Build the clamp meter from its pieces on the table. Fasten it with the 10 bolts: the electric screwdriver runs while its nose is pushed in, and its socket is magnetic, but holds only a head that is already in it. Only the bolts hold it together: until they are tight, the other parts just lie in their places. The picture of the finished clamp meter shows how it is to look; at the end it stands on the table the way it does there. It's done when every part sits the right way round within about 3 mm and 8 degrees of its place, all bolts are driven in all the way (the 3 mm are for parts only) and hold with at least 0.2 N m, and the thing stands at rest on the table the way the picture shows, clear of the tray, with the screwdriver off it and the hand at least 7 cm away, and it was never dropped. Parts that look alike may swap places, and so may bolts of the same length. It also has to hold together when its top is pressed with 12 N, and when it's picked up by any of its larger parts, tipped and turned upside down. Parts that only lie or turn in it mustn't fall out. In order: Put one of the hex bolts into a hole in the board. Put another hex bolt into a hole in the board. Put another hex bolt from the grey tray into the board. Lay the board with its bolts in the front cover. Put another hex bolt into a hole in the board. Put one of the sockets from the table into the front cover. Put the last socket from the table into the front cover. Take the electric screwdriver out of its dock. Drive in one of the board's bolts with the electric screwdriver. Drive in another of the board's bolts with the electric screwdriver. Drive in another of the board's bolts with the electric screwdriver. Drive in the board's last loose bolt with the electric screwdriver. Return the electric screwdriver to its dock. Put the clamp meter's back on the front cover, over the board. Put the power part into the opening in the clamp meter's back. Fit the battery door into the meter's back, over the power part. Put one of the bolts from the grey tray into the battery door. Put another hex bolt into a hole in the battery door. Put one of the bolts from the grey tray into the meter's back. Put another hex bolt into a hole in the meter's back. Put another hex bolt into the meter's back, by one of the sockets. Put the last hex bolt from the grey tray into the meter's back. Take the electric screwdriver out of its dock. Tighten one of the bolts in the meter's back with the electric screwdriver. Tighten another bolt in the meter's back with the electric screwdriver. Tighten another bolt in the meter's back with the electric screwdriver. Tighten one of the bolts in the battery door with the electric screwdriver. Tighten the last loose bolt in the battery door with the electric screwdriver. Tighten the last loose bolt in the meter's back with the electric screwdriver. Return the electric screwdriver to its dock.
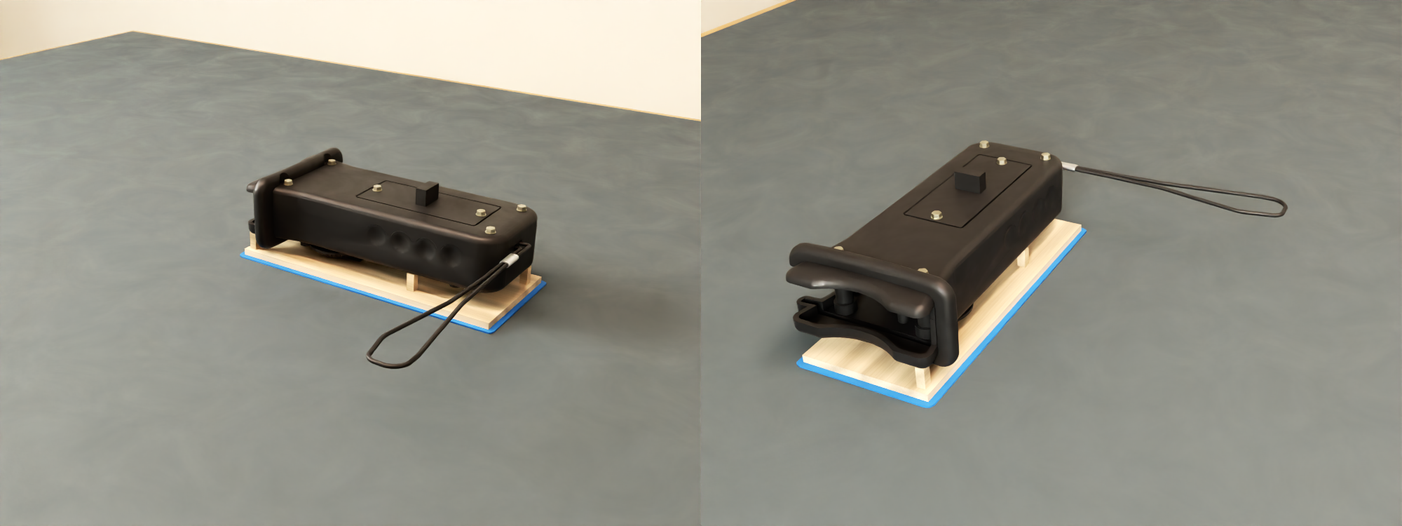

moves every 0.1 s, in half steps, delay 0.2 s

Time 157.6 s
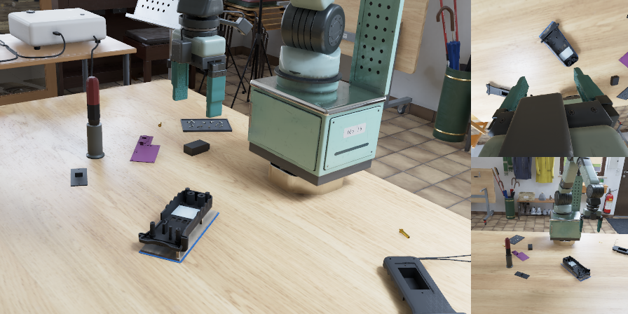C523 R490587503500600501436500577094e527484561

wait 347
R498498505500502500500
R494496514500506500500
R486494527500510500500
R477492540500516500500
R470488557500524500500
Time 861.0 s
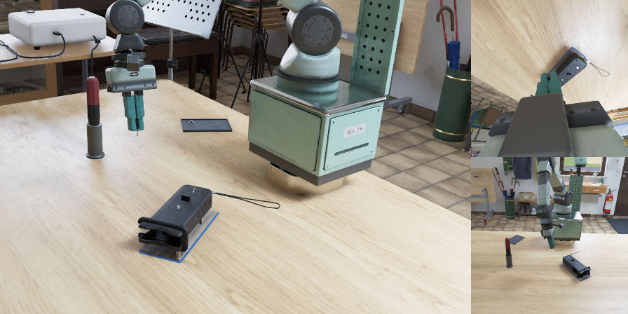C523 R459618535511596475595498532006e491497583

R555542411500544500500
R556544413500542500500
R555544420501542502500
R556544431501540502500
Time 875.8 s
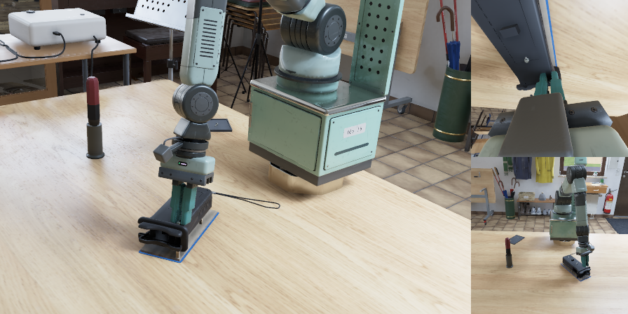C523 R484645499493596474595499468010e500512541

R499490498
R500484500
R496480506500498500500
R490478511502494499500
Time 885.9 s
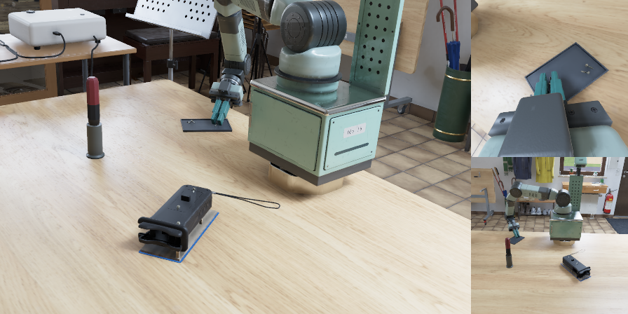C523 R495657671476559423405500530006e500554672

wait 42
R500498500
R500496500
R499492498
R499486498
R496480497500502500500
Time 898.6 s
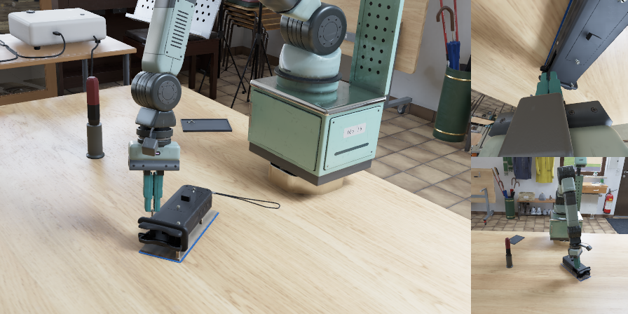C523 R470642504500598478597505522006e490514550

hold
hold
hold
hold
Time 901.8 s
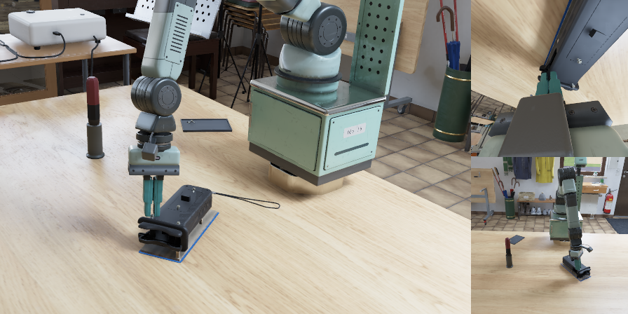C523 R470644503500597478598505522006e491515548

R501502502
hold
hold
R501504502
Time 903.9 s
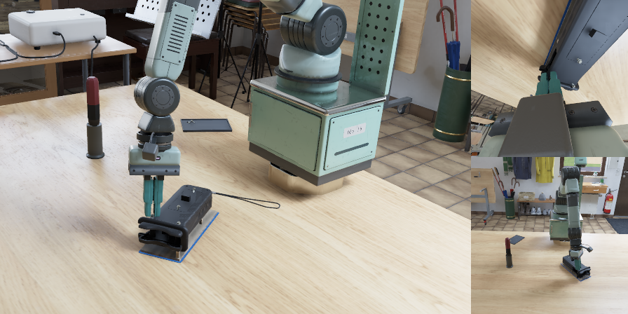C523 R470644503500597477598505522006e493515546

hold
hold
hold
Re522500476
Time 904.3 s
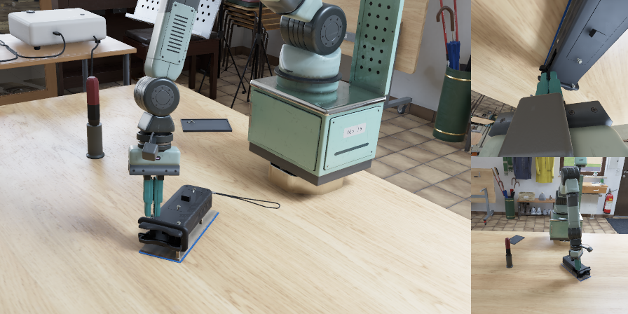C523 R470644503500597477598505522006e493515546

hold
hold
hold
R501502502501500502515
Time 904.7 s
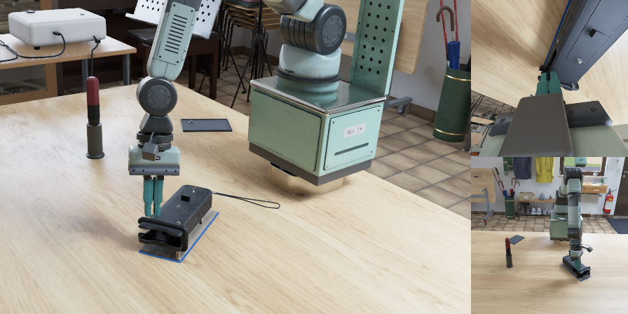C523 R470644503500597477598505522006e495514544

R501502502501500502504
R501502502502500499500
hold
hold
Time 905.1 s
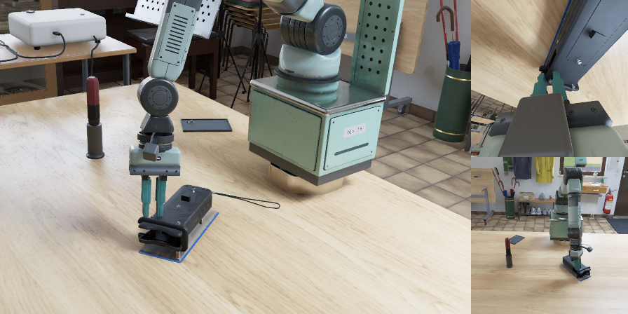C523 R470644503500597478598505522010e495514543

hold
hold
hold
hold
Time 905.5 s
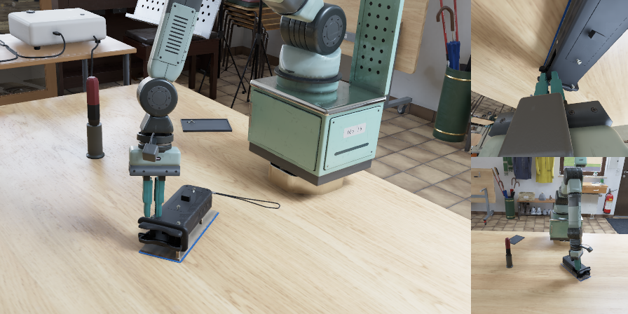C523 R470644503500598478598505522010e495514543

hold
hold
hold
hold
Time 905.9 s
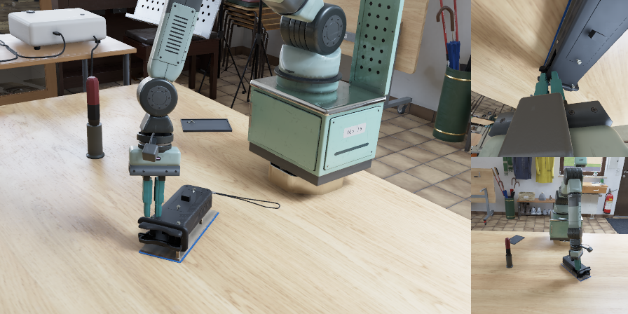C523 R470644503500598478598505522010e495514543

hold
hold
hold
hold
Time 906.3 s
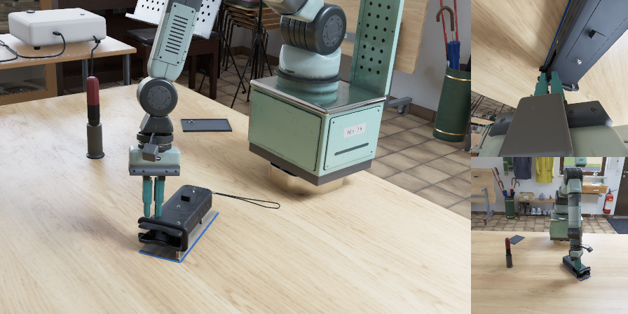C523 R470644503500598478598505522010e495514543

hold
hold
hold
hold
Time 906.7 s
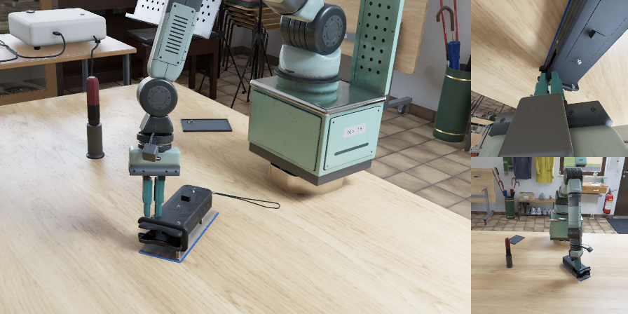C523 R470644503500598478598505522010e495514543

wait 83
R499496498
R499492498
R499488498
R500486500
R498482505500496500500
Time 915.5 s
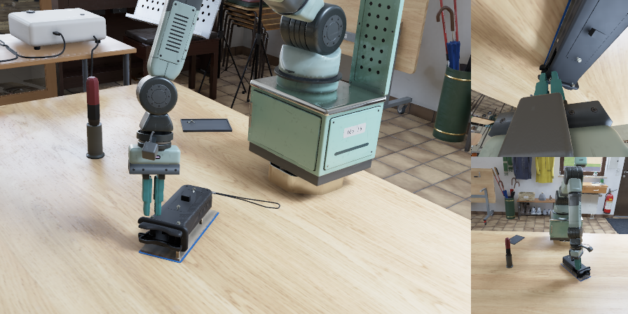C523 R470643503500598478598505522010e496513543

R494480516500492500500
R489480532500486500500
R485478547500476500503
R478474564500466500500
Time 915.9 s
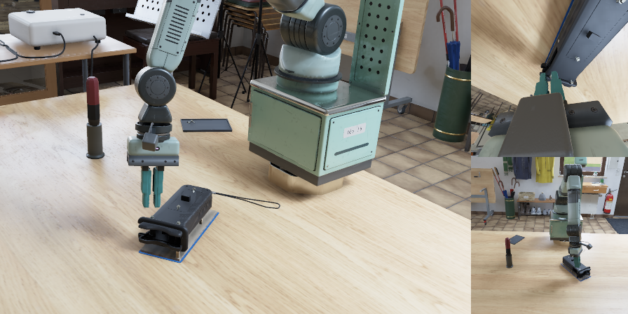C523 R469639507501598478596505527010e496510547

R471472578500458500506
R470472590500452500500
R470472599500448500504
R474476602501448497500
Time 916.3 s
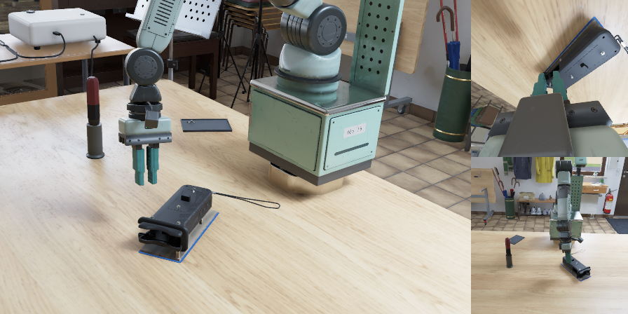C523 R463633523507598479583506555016e491505562

R474482608502446499500
R478484611501446502500
R481486616501446502500
R488494617504446503500
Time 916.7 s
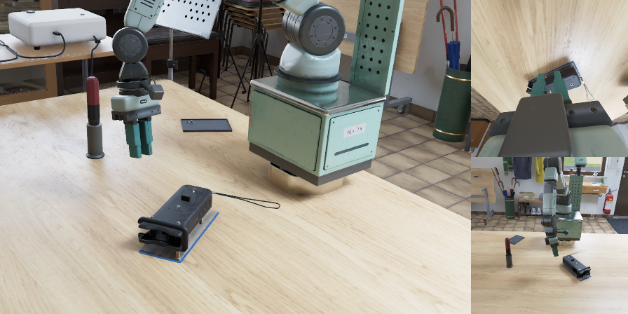C523 R457628549515598484551506586020e487502578

R492502613504448505500e496494560
R492504613504448509500
R491502611503448512500
R492502608502448514500
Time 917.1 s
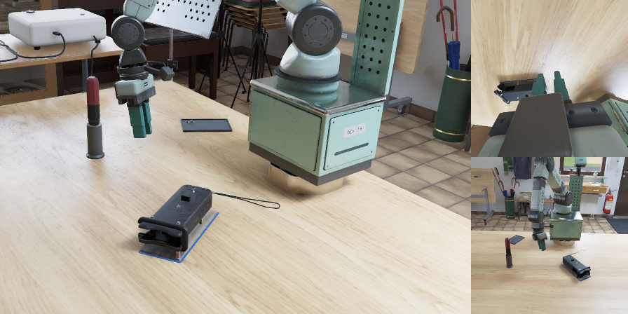C523 R455628574514599493514505599020e486500592

R493504610502446517500
R497502608500448518500
R499498614500450518500
R504500614497456517500
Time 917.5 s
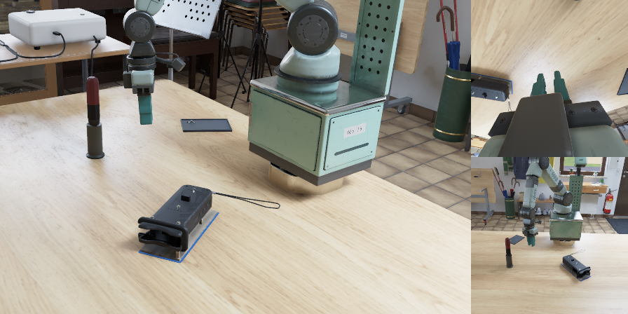C523 R454628594505600496479505598020e489498606

R509504611495462518500
R511504606495470518500
R515502604493476517500
R517506605492484515500
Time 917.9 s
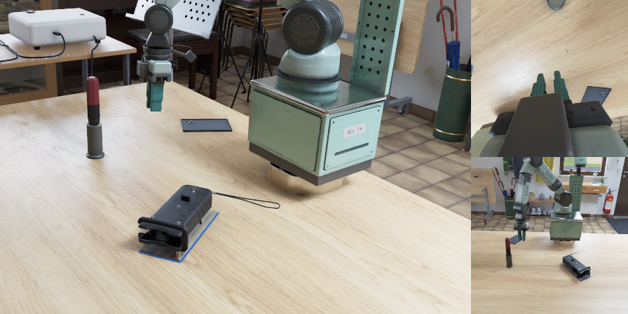C523 R456629619493600493451503587020e497498627

R521512608492490515500
R524524600493496517500
R526534596493500517500
R528540591492500515500
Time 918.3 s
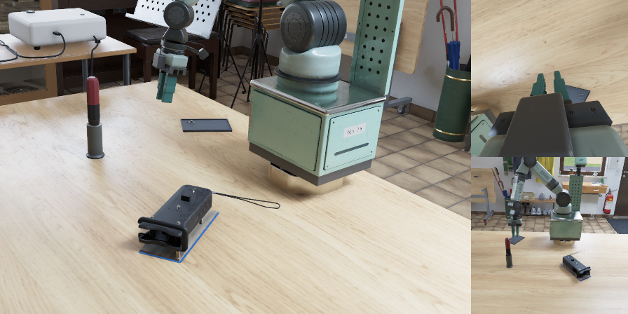C523 R461631641482597486444501583020e511503651

R531546587491500513500
R532552585491500513500
R529554575493500512500
R525556566494502512500
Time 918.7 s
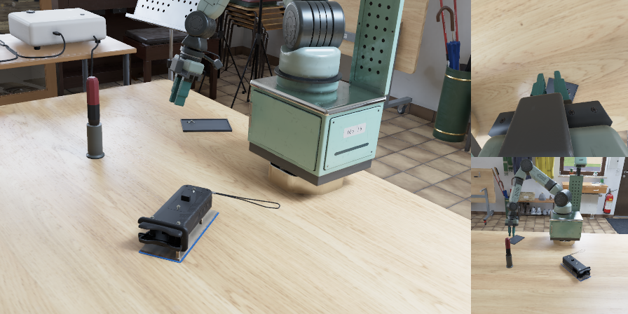C523 R467641660472594480443501582020e528518671

R520552550495502509500
R514544533498500505500
R511536523500500504500
R506524513499500503500
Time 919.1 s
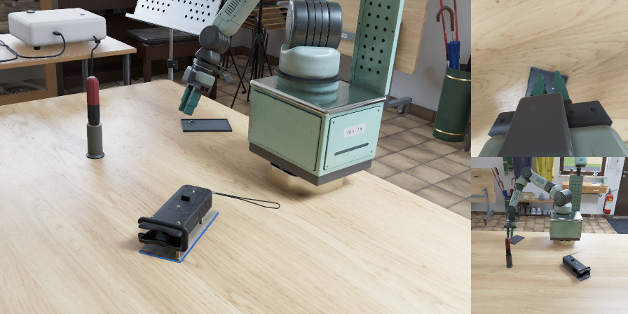C523 R472652671466591477444500583020e540534681

R504516505
hold
hold
hold
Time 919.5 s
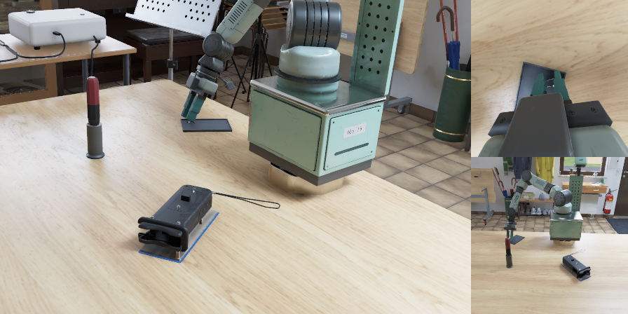C523 R473656673465591476443500582020e542538683

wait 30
R497504499
R495508498
R495512498502500499500
R497508499
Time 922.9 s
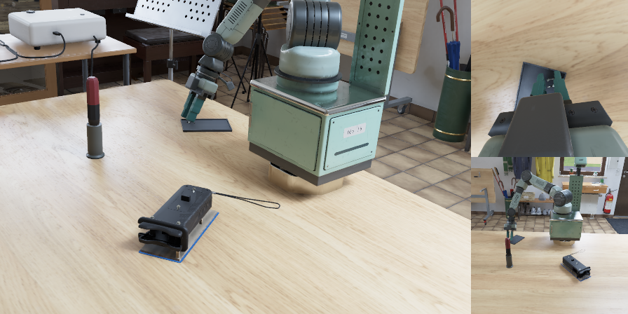C523 R472657672465591476444500583020e541538683

R499504498
hold
hold
hold
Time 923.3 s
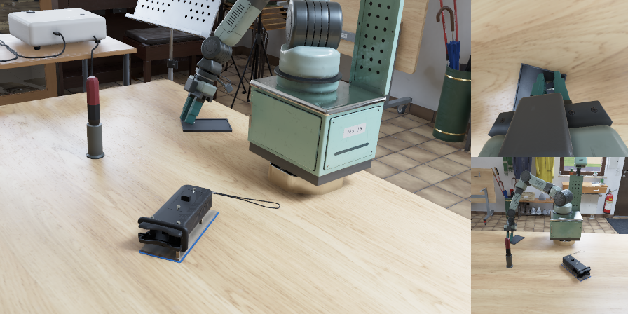C523 R472658672466591477444500583020e539539683

hold
R500500500500500500480
hold
hold
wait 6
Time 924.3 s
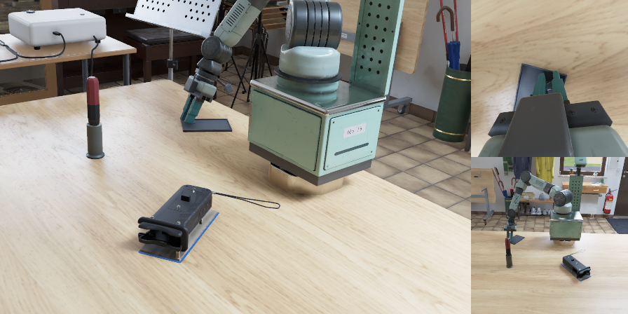C523 R472658672466591477444500583015e539539683

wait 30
R500498500
hold
R500494500
R500492500
R500490500500502500500
R500490500500504500500
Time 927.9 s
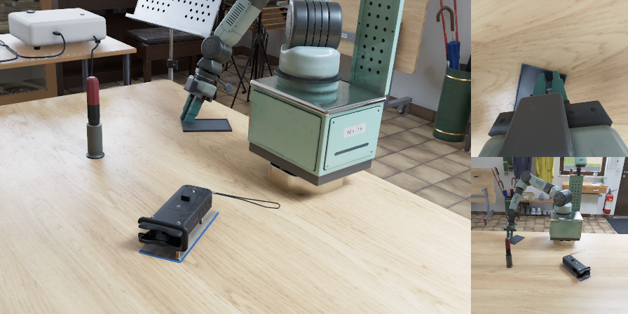C523 R472657672465591477444499583015e540538683

R501490497500510500500
R501490497500518500500
R502492495500528500500
R501494493500538500500
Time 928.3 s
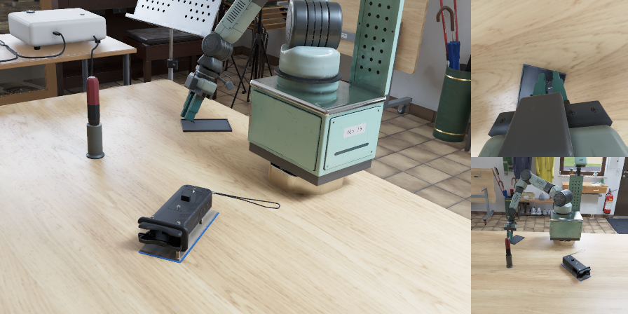C523 R472655672464591479448499586015e539534681

R500496491500546500500
R503498492500554500500
R505500491500558500500
R507502492500560500500
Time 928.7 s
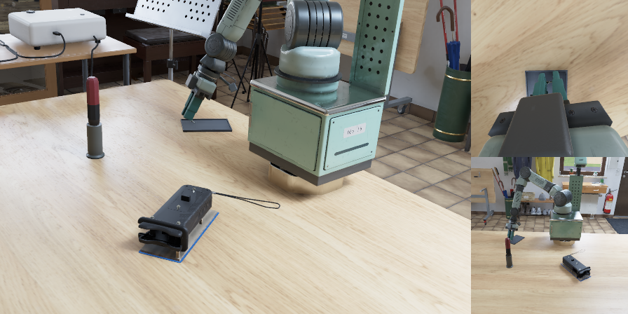C523 R472654670459591491476500597015e530527676

R507506492500554500500
R505508493500546500500
R502510495500534500500
R501512497499524498500
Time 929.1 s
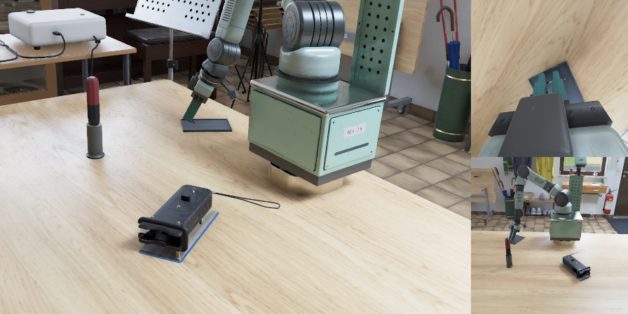C523 R474655668459591509522500597015e519524671

R499510498499514498500
R500508500502506499500
hold
R499502498500500500500
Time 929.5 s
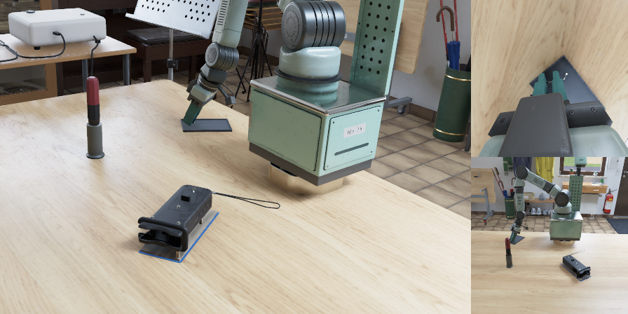C523 R474657668461591514534500594015e515525670

hold
hold
hold
hold
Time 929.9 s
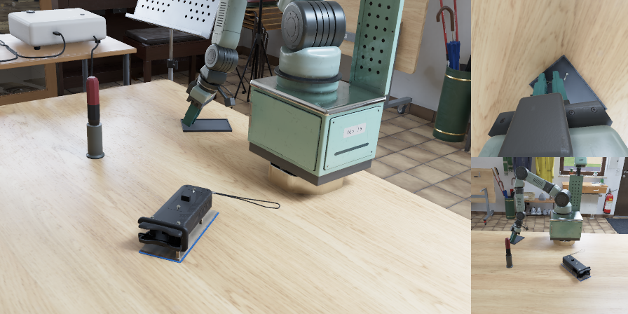C523 R474657668461591514534500594015e515525670

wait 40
R500504500
R500506500
R500506500
hold
hold
hold
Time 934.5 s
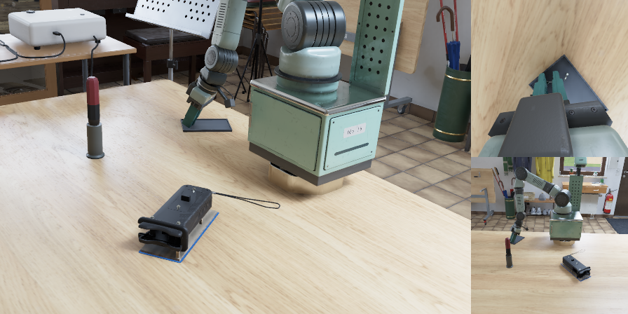C523 R474658668461591514534500594015e514526670

hold
hold
hold
R500502500500500500514
R500502500500500500506
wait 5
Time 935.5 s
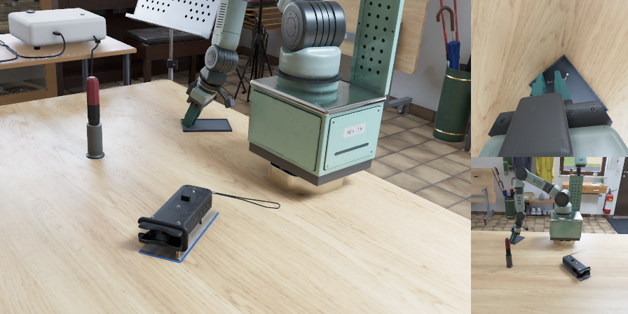C523 R474658668461591514534500594021e514526671

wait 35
R500500500
R500496500
R500492500
R500490500500504500500
R500490500500508500503
R500490500500518500503
R501492502500530500494
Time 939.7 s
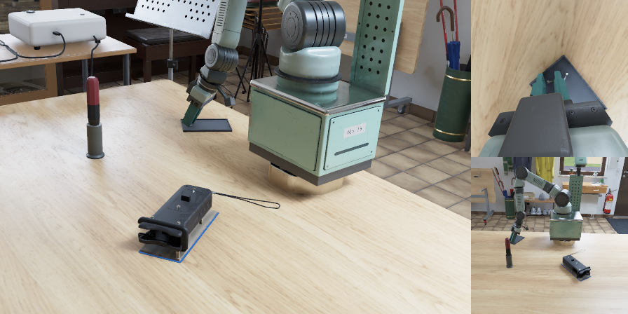C523 R474656667462591515537500593021e514524669

R501496502500542500500
R501498502500554500489
R500498500500562500500
R503498501503568501500
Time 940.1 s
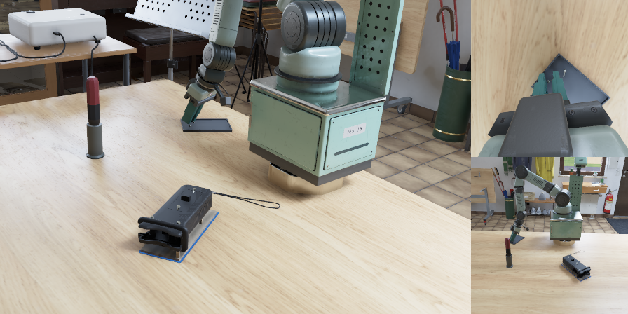C523 R474655668466591524558500581011e508523665

R503498501505568502500
R503498501506568504500e457508472
R504498503511568504500
R505498502514568502500
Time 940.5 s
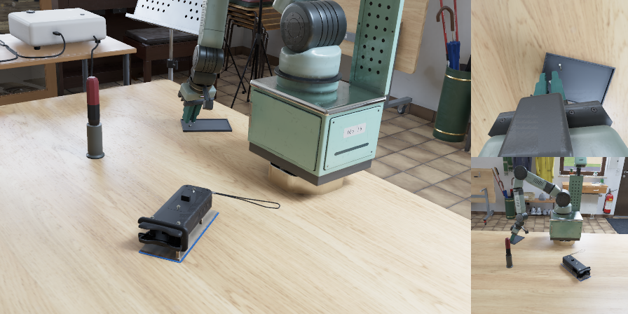C523 R474655668481590539590500544011e498523658

R504498500519564502500e452520465
R504496500522562500500
R506498499527554496500
R505500497534544492500e446546462
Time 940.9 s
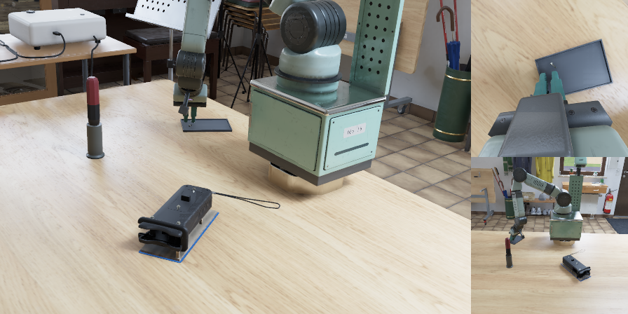C523 R475654668506583555599500490011e488527651

R505502497535532490500
R504502498531522490500
R502504499525512492500
R500504500519504493500
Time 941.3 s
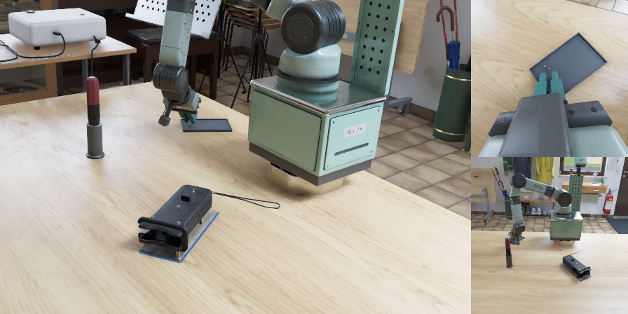C523 R476654668525569568594500466011e477537643

R500502500511500495500
hold
hold
hold
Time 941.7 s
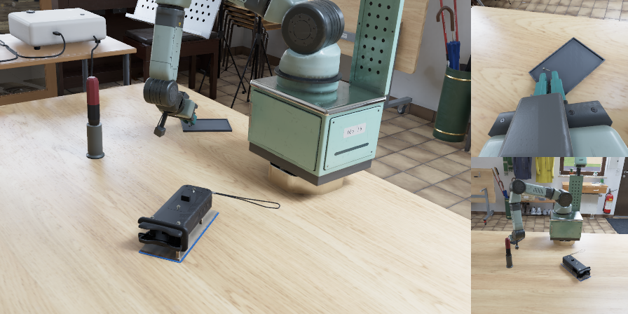C523 R476655668530560574593500463011e473542640

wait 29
R500502500
R500508500e492506488
R500512500e488508479
R499508498
R500504500
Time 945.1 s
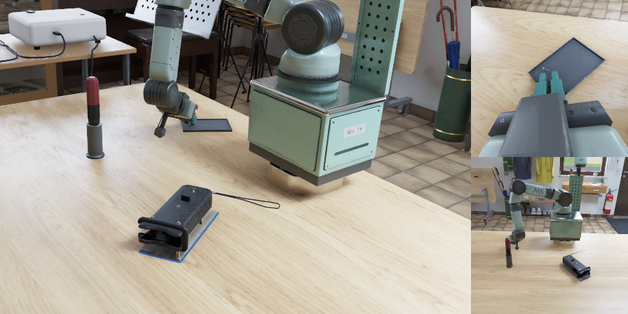C523 R476656668530560574593500463011e472543637

hold
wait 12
R500500500500500500489
hold
hold
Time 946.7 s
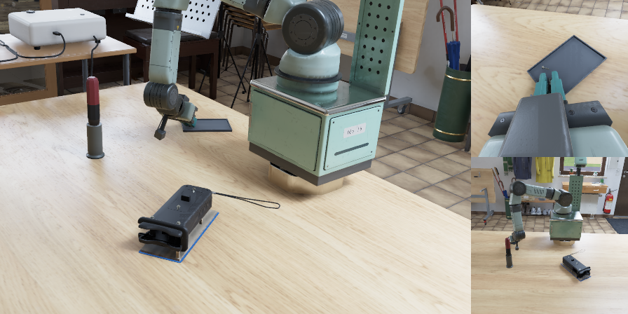C523 R476657668530560574593500463011e472543637

hold
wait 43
R500498500
R500494500
R500488500
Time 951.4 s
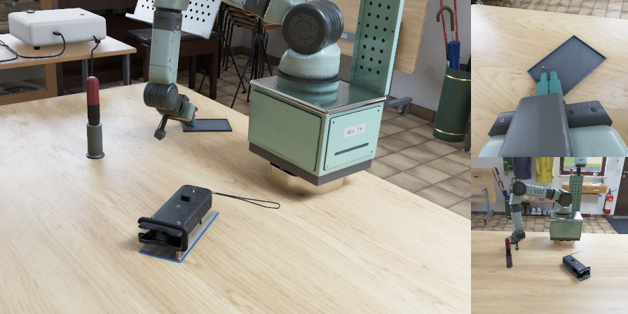C523 R476657668530560574593500463006e472543637

R499484498
R499478494498498501500
R497472488495498503500
R493462477490498503500
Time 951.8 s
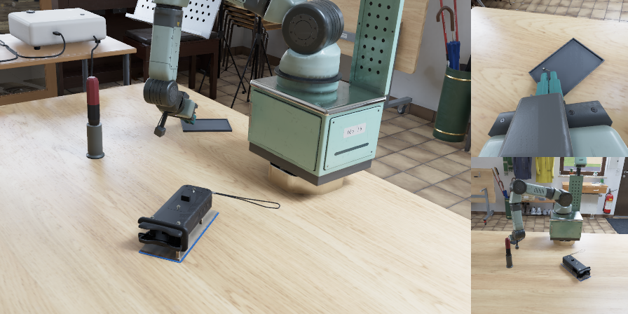C523 R476653667529560574593500463006e473539636

R492454464485496505500
R486442449478494506500
R483432437473492509500
R482430426467492509500e562404495
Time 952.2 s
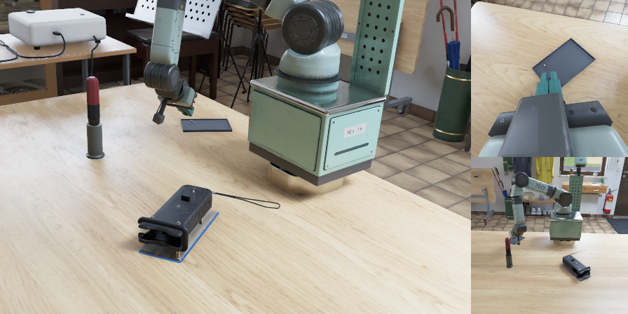C523 R474643659524569568594500467006e478525635

R484436417462490509500
R486448407460488508500
R487462400458488509500
R489476390452488510500e552458511
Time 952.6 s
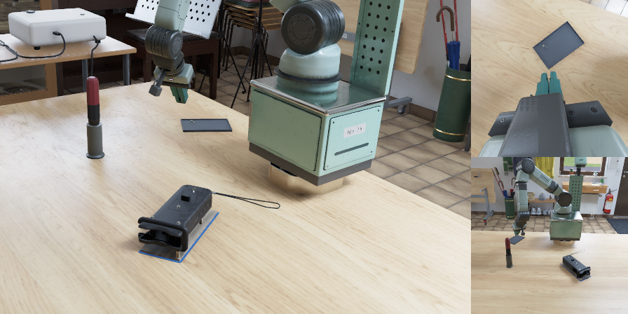C523 R470628639513588546597499476006e491506633

R493488384449488509500
R496494382448488507500
R498498377445486506500
R504500376446486504500
